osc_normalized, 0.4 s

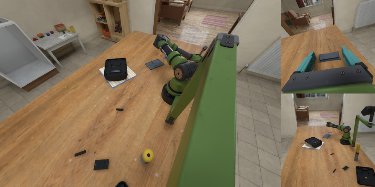R -62 -520 29, -10 -93 -36, -99 11 -1, 86. Camera 16 436 537, 29 -51 -81, -87 -49 0

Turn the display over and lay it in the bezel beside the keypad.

[0.000, -0.001, -0.039, 0.000, 0.000, 0.000, -0.70]
